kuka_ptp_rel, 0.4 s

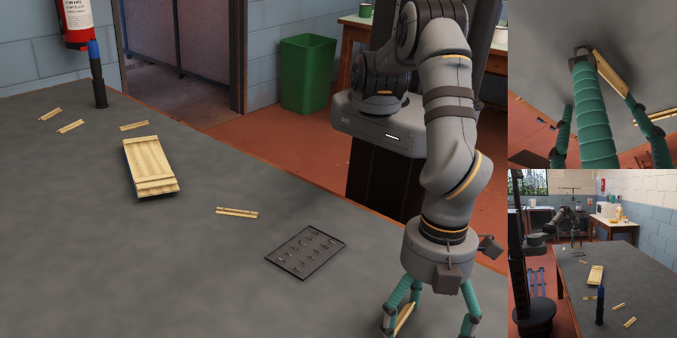R joints -28 -17 51 85 -11 50 23, 507 387 9, 0 3 -100, 13 -99 -3, 110. Torso joints 675. Base. Camera 1084 572 612, -62 -61 -49, -71 71 1

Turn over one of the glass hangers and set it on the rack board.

PTP_REL {A1 -0.13, A2 0.00, A3 -0.02, A4 -0.04, A5 -0.30, A6 0.12, A7 0.23}
GRIP(125.2)
